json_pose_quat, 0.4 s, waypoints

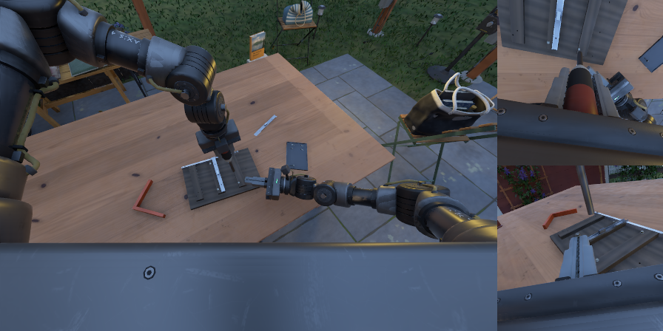R 426 1 94, 17 98 -9, 99 -17 0, 2. L 456 71 234, 5 -12 -99, 34 -93 13, 32. Base. Head 0 60. Camera 117 -1 747, 50 0 -87, 0 -100 0
{"right": {"position": [0.426, 0.001, 0.094], "rotation": [0.436, -0.565, -0.475, -0.515], "gripper": 0.002}, "left": {"position": [0.456, 0.071, 0.234], "rotation": [0.062, 0.983, 0.174, 0.014], "gripper": 0.032}, "base": [0.000, 0.000, 0.000], "head": [-0.002, 1.048]}

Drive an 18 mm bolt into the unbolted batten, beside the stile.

{"right": {"gripper": 0.001}, "left": {"position": [0.425, 0.009, 0.252], "rotation": [0.000, 0.985, 0.171, 0.001], "gripper": 0.010}, "head": [0.001, 1.046]}
